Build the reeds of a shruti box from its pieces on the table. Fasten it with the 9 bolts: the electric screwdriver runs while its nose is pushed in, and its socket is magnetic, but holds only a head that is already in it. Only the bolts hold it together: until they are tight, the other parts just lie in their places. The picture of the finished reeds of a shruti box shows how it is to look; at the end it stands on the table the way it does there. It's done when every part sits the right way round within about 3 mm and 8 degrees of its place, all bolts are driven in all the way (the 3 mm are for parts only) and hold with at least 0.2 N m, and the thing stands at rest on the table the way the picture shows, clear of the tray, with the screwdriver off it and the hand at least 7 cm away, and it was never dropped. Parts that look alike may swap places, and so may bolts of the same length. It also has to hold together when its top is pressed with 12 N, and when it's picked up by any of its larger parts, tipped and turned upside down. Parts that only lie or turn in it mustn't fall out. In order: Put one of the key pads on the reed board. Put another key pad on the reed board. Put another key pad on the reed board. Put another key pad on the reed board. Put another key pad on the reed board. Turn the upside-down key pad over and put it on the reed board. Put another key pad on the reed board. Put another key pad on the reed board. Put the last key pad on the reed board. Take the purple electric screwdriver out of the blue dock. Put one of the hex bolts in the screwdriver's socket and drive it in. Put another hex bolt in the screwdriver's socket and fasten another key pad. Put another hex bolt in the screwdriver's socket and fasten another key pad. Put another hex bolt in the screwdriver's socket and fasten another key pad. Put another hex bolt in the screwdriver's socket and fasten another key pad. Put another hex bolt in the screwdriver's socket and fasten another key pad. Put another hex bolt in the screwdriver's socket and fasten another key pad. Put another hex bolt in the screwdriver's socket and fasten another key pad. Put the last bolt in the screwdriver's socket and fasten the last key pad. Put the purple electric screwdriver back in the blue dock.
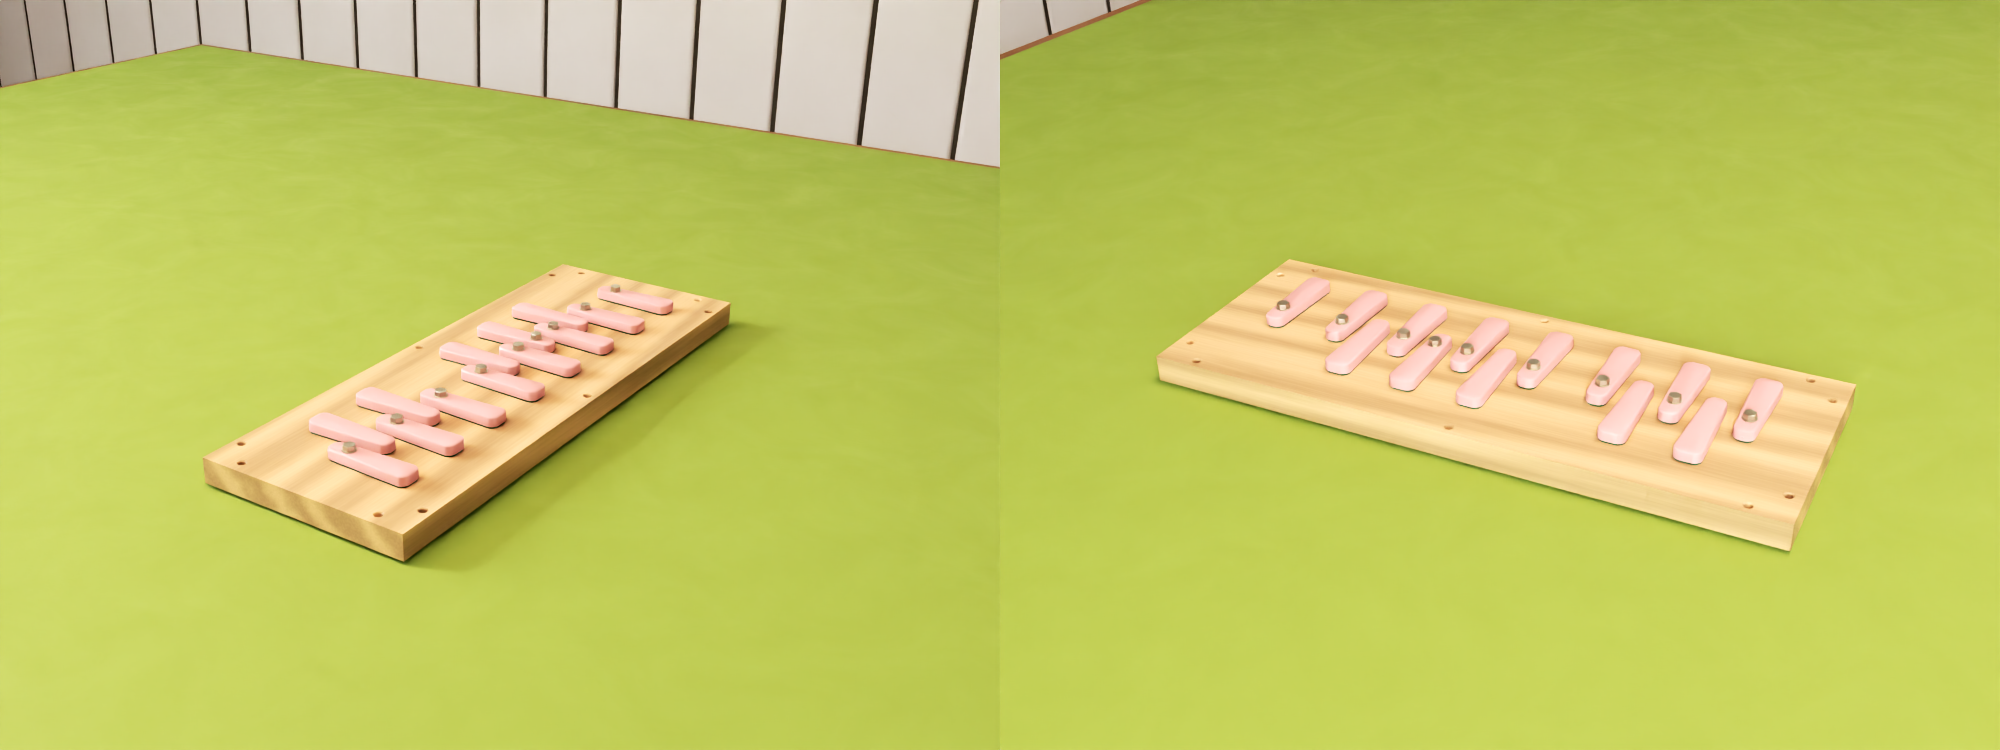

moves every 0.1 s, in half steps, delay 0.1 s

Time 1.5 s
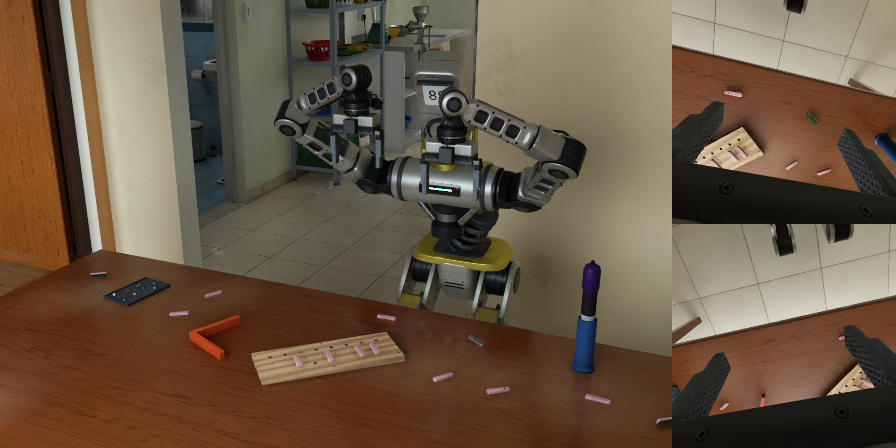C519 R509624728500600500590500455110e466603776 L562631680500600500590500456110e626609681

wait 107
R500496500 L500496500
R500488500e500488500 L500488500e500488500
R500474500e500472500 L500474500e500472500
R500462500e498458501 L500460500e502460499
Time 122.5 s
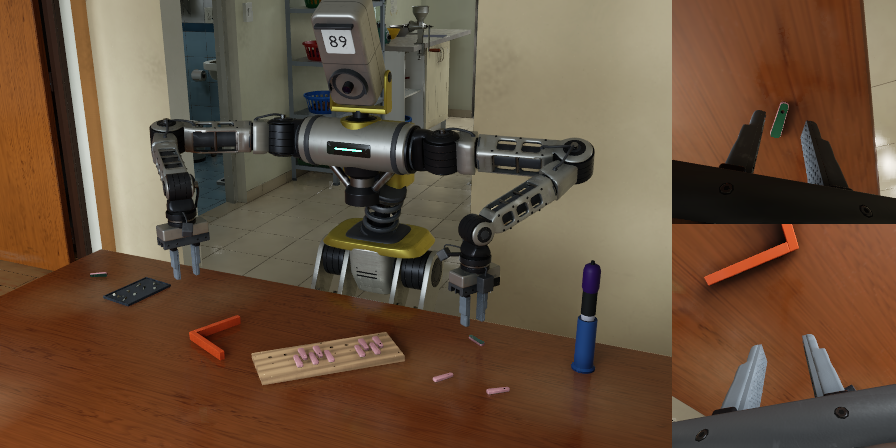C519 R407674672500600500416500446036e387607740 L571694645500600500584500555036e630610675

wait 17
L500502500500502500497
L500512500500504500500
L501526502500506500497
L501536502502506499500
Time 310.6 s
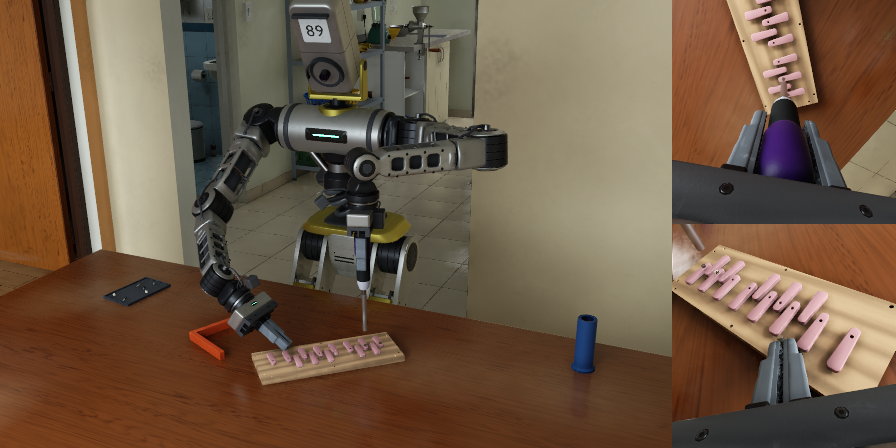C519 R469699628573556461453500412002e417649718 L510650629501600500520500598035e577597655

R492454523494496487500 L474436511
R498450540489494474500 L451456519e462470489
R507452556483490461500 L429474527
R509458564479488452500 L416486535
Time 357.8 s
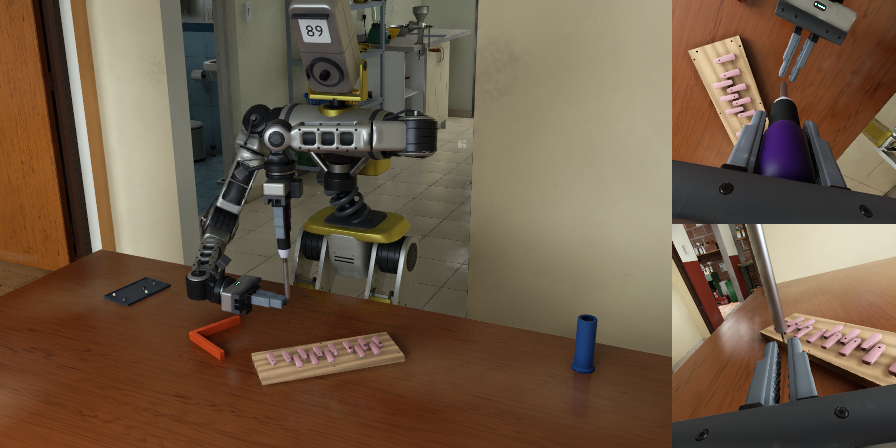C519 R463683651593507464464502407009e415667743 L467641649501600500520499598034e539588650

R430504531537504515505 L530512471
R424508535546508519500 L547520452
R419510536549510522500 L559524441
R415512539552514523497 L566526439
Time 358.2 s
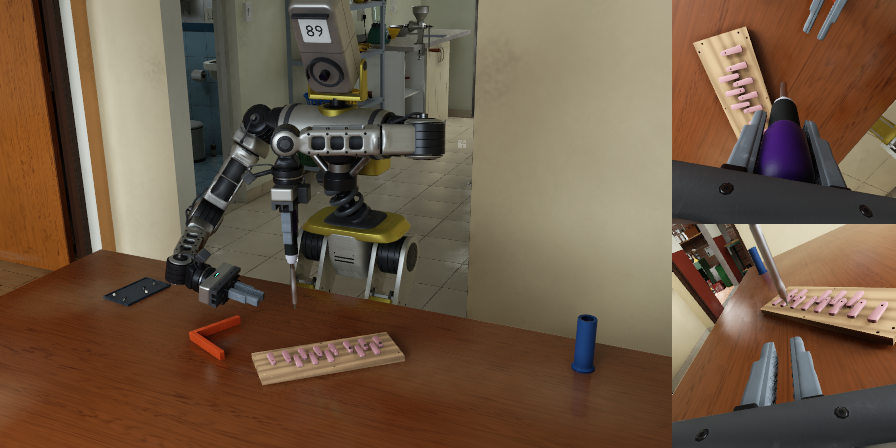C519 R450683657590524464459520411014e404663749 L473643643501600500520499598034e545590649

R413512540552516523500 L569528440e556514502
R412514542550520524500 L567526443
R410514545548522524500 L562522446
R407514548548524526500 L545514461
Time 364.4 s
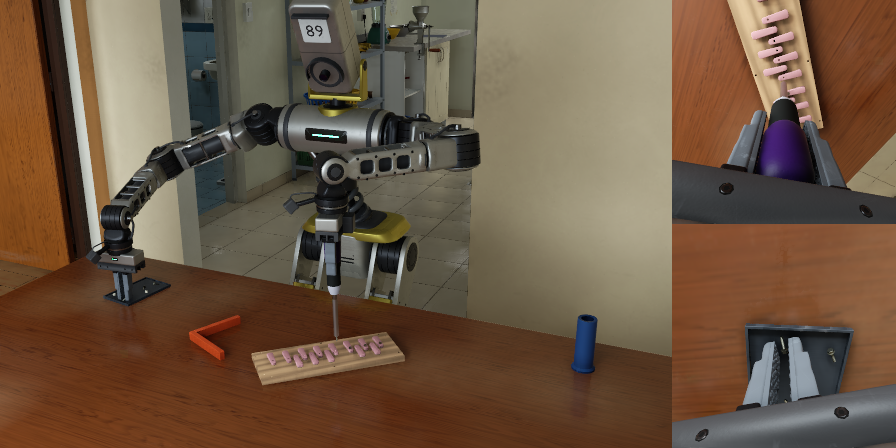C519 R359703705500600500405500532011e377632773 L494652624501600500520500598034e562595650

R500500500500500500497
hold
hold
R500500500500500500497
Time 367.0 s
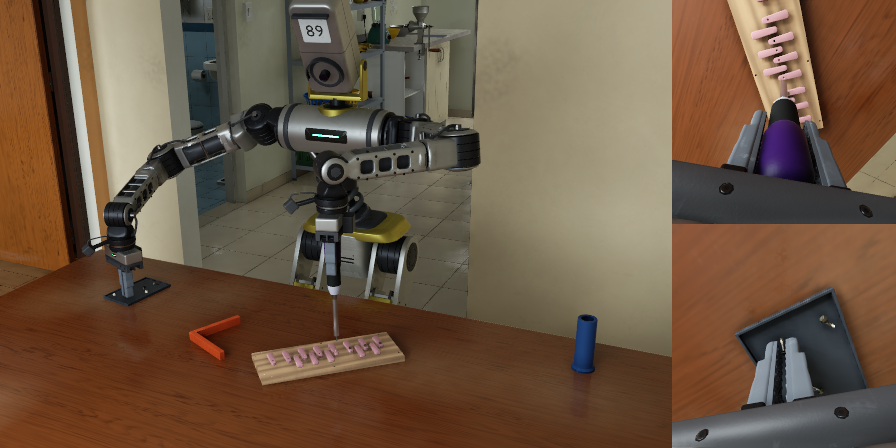C519 R360702707500600500433500574006e377632776 L494652624501600500520500598034e562595650

hold
R500502500500500500509
hold
hold
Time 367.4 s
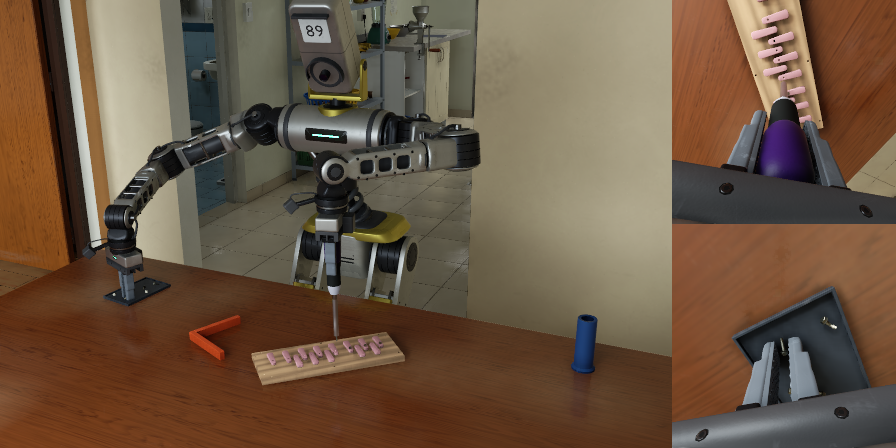C519 R360703708500600500433500575015e377632776 L494652624501600500520500598034e562595650

hold
hold
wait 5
R500498500
R500494500
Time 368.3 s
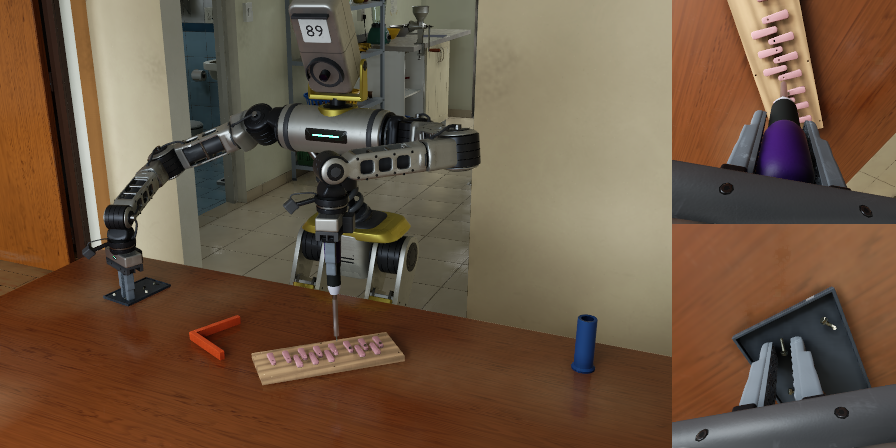C519 R360703707500600500433500575015e377632775 L494652624501600500520500598034e562595650

R500488500
R500484500500490500500
R499482498500480500500
R499486498500466500500
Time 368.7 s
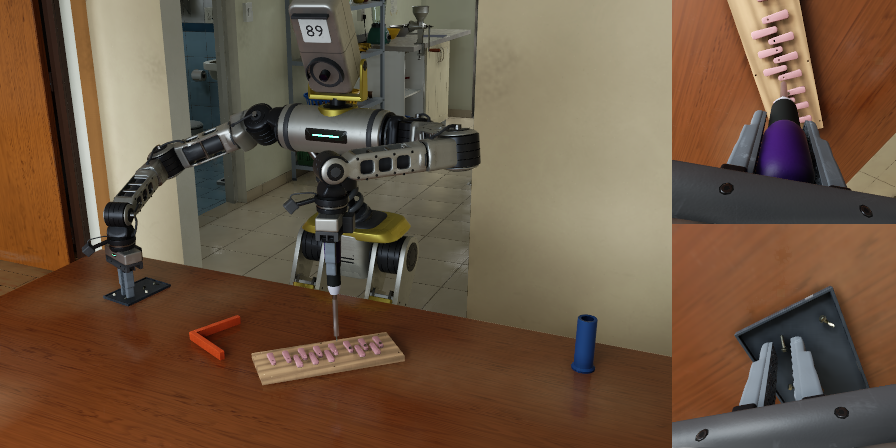C519 R360701707500600500431500573015e377631776 L494652624501600500520500598034e562595650

R500492500500452500500
R498496501500444500500
R498498499500444500497
R498498499500444500500
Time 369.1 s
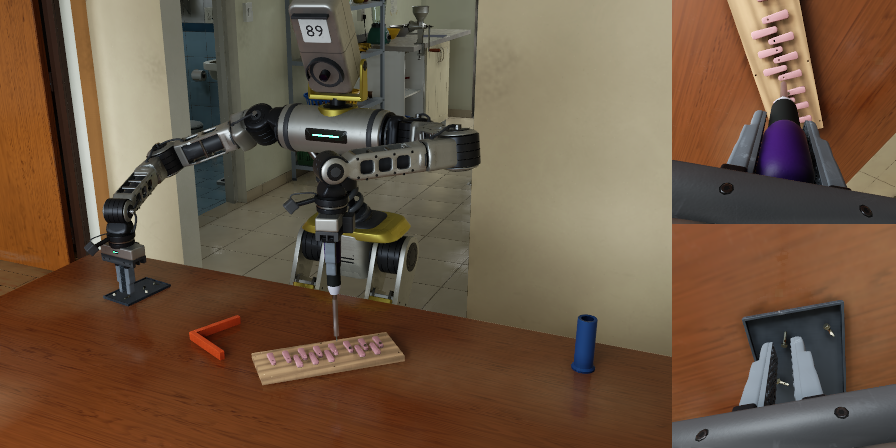C519 R360699707500600500412500547015e376630776 L494652624501600500520500598034e562595650

R499498498500442500497
R498498499500442500500
R498500499499442498500
R500500500499442498500
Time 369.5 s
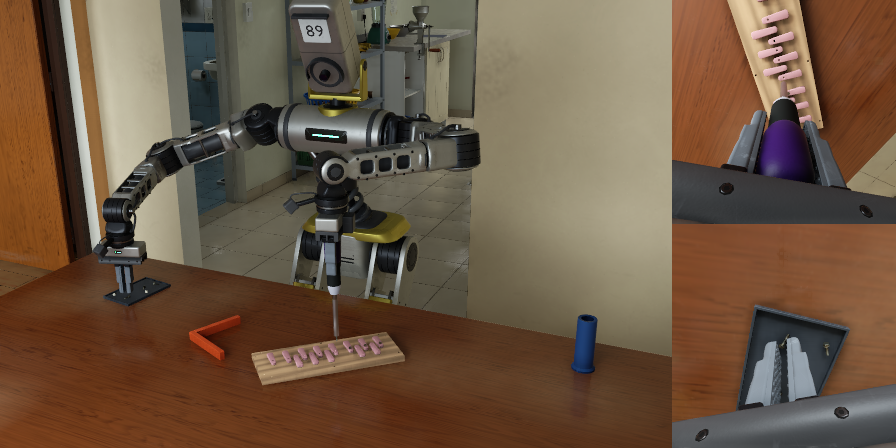C519 R360699707500600500400500507008e376630775 L494652624501600500520500598034e562595650

R500498500500442500500
R498498499501442502500
R498498499500442500503
R499500498500442500503
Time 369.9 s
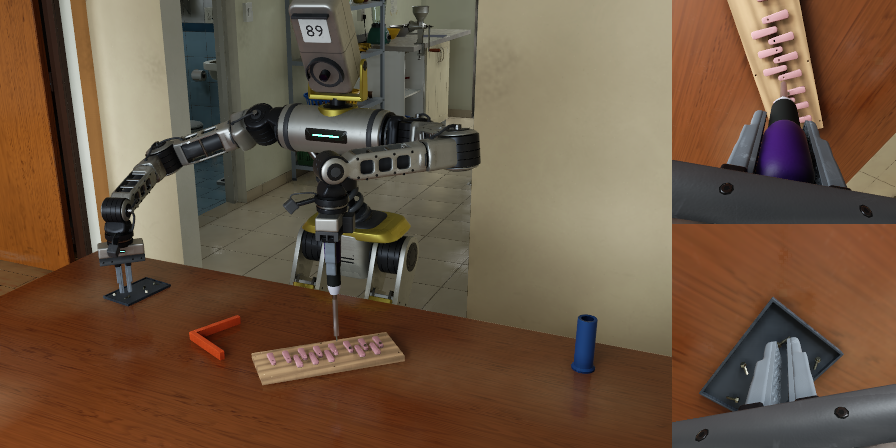C519 R359698706500600500407500464008e376629775 L494652624501600500520500598034e562595650

R498498501500444500503
R498498501500444500503
R498498499500442500497
R499500498500442500500
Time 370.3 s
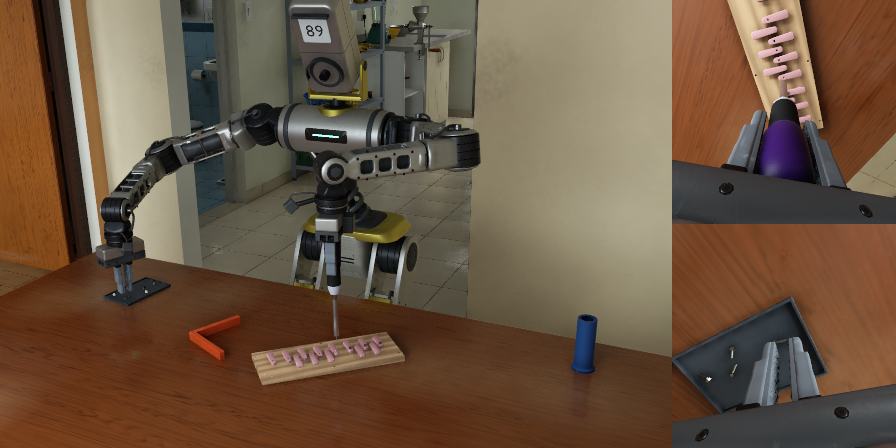C519 R359698706500600500429500429011e376628775 L494652624501600500520500598034e562595650

R500500500500442500500
R500500500500442500500
R498498499500442500500
R498498499500442500500
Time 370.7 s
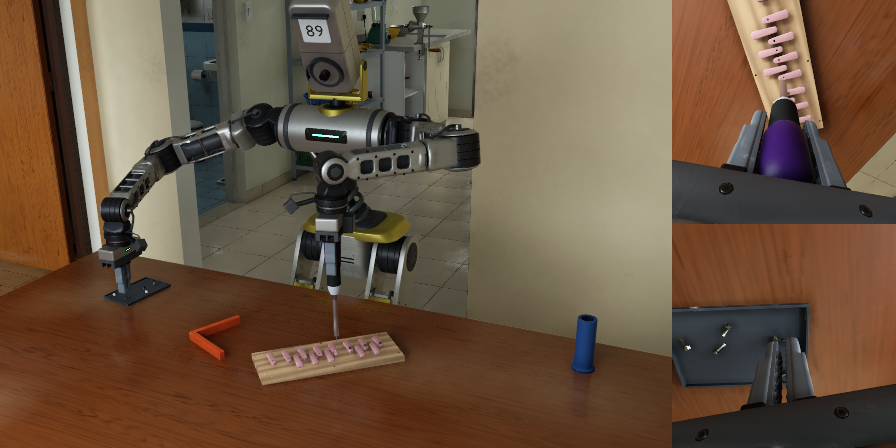C519 R359698706500600500466500406006e376628775 L494652624501600500520500598034e562595650

R499500498500442500500
R500500500500442500500
R500500500500444500500
R498500499500444500500
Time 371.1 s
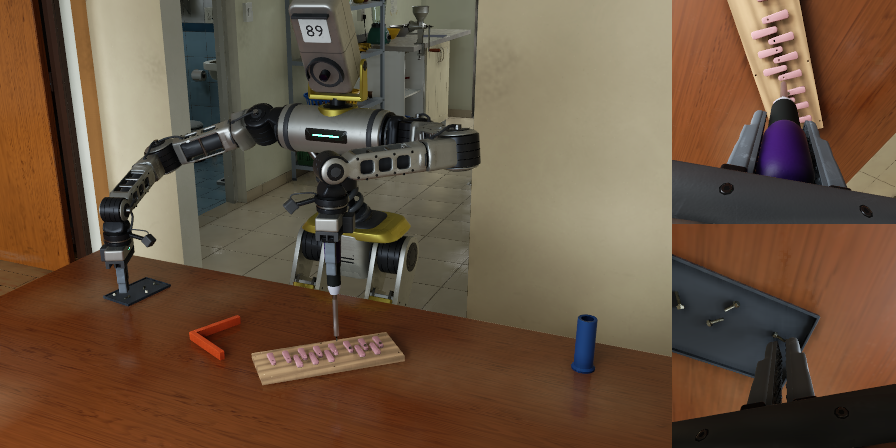C519 R359698706500600500508500400006e375628774 L494652624501600500520500598034e562595650

R498500499500442500500
R498500499500444500500
R498500499500446500500
R499500498500458500500
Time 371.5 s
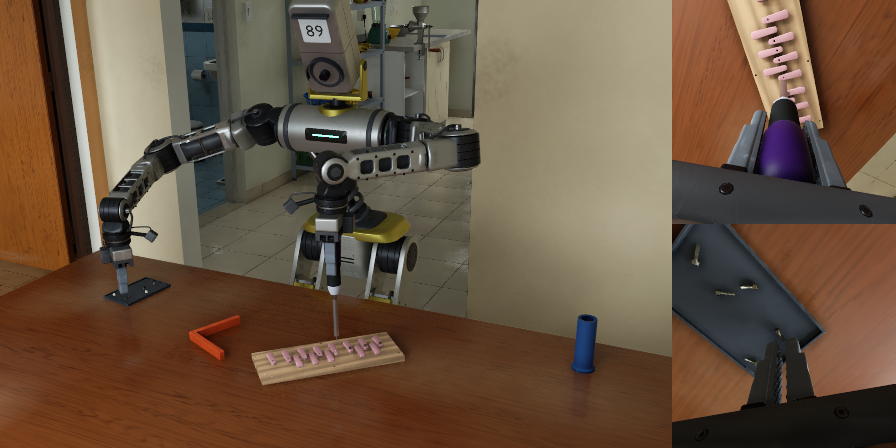C519 R358698705500600500548500412006e375627774 L494652624501600500520500598034e562595650

R500500500500472500500
R500500500500486500500
hold
hold
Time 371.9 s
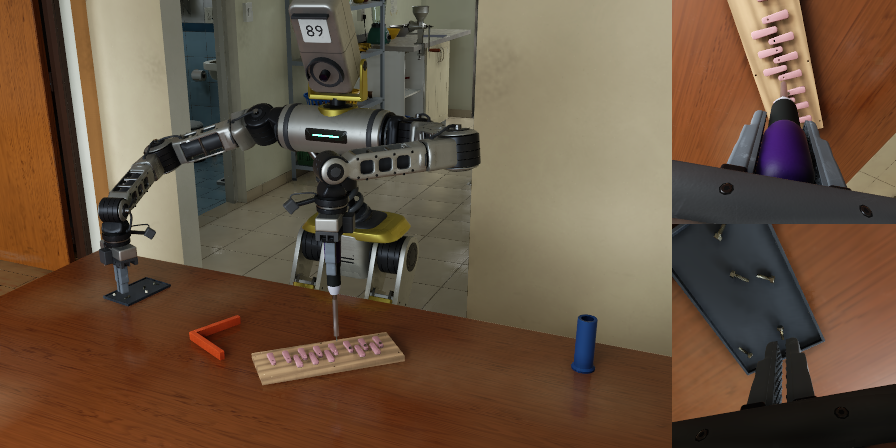C519 R358698705500600500567500425006e375627774 L494652624501600500520500598034e562595650

hold
hold
hold
hold
hold
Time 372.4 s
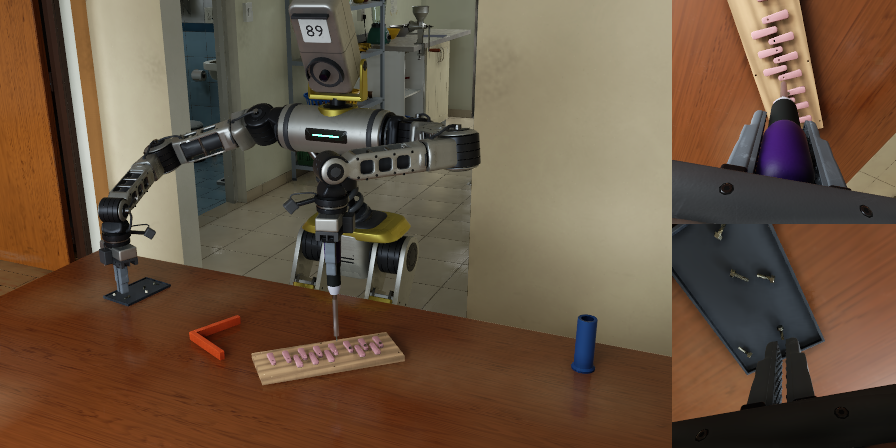C519 R358698705500600500567500425006e375627773 L494652624501600500520500598034e562595650

hold
hold
hold
hold
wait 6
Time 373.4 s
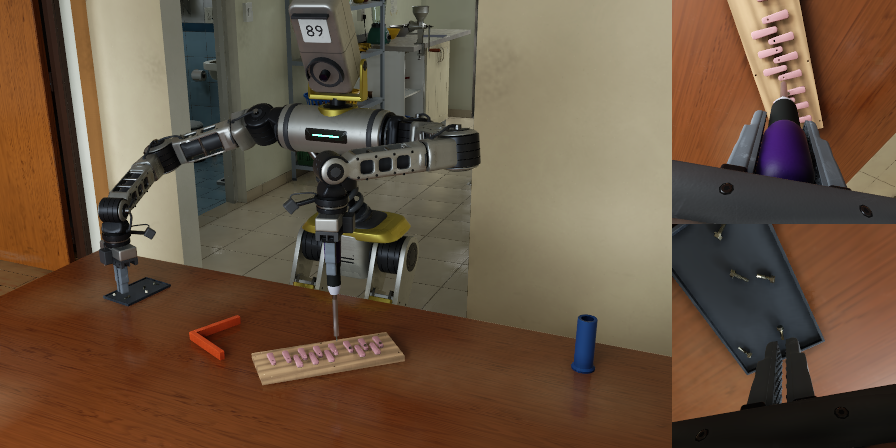C519 R358698705500600500567500425006e375627773 L494652624501600500520500598034e562595650

hold
hold
hold
hold
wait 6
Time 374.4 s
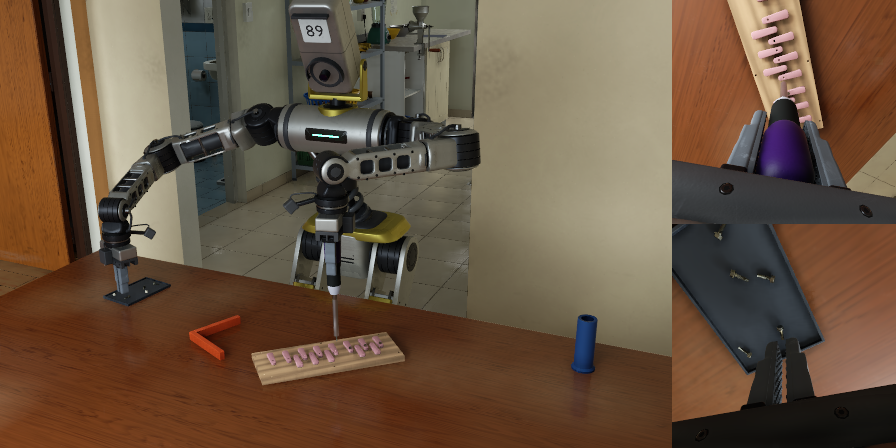C519 R358698705500600500567500425006e375627773 L494652624501600500520500598034e562595650

hold
hold
hold
hold
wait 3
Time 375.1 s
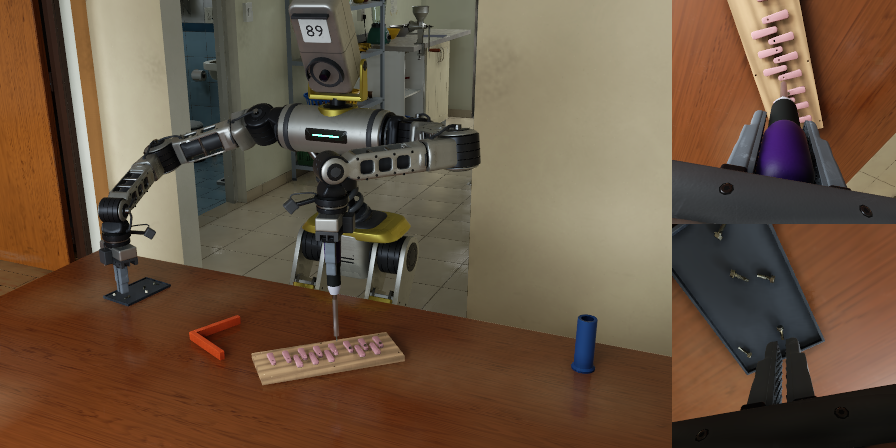C519 R358698705500600500567500425006e375627773 L494652624501600500520500598034e562595650

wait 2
R500502500
R501506502500502500500
R501514502500504500500
R500518500500506500500
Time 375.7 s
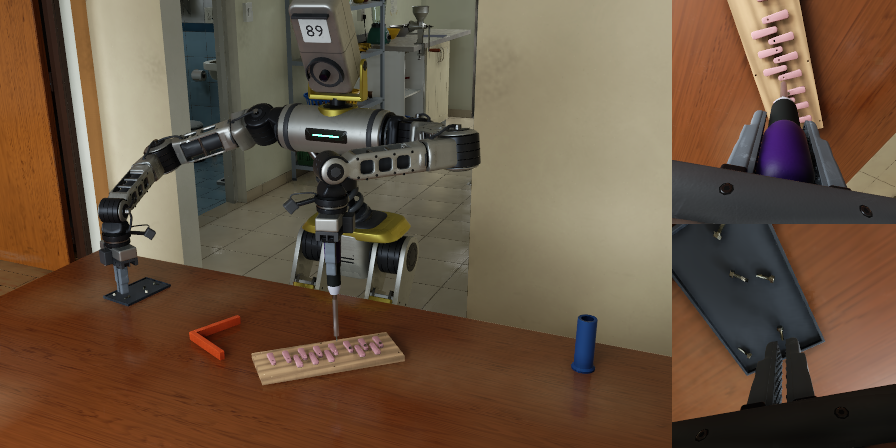C519 R358699705500600500566500425006e375627773 L494652624501600500520500598034e562595650

R500518500500506500500
R500516500
R500514500
R500510500
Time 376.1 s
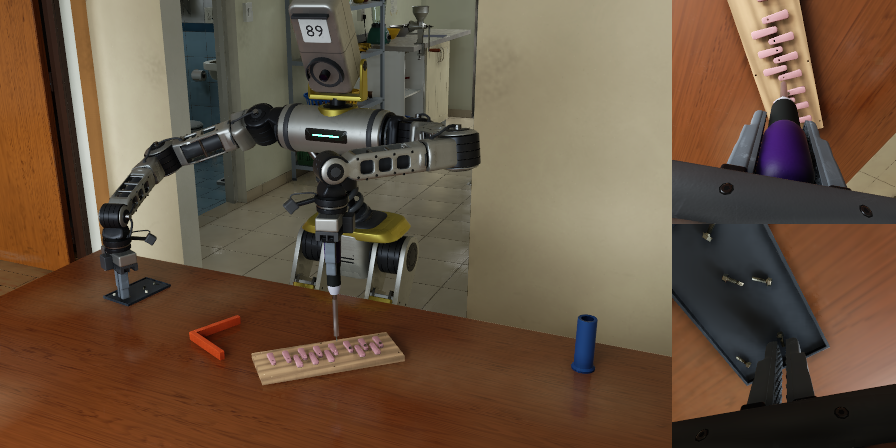C519 R358702705500600500563500423006e376629773 L494652624501600500520500598034e562595650

R501506502
hold
R501502502500500500497
hold
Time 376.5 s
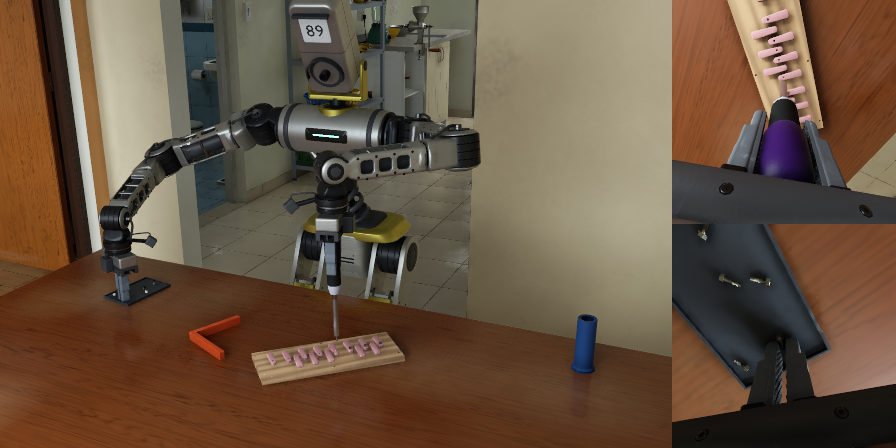C519 R358703705500600500564500423006e376629773 L495652624501600500520500598034e562595650

hold
hold
hold
hold
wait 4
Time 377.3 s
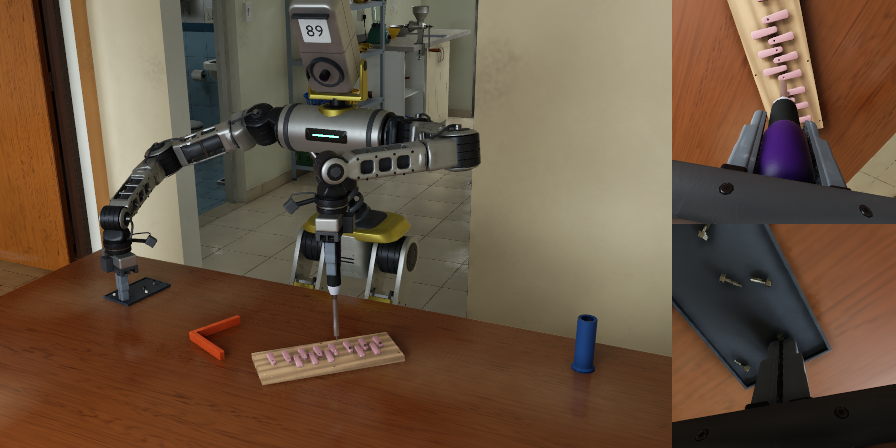C519 R358703705500600500564500423002e376629773 L495652624501600500520500598034e562595650

hold
hold
hold
hold
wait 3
